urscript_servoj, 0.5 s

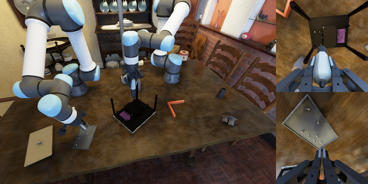R joints -7 11 117 111 82 -133, 490 -304 839, -29 18 -94, -80 -59 14, 2. L joints 41 2 107 108 91 -109, 338 6 978, 0 2 -100, 50 -86 -2, 32. Camera 957 -89 1446, -74 15 -66, 20 98 0
servoj([-0.1246, 0.1990, 2.0443, 1.9317, 1.4311, -2.3293]) # right
rq_move(249) # right
servoj([0.7146, 0.0347, 1.8707, 1.8910, 1.5841, -1.9004]) # left
rq_move(159) # left

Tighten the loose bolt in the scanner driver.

servoj([-0.1478, 0.2181, 1.9988, 1.7601, 1.3603, -2.0364]) # right
rq_move(255) # right
servoj([0.7169, 0.0392, 1.8789, 1.9054, 1.5878, -1.8986]) # left
rq_move(188) # left
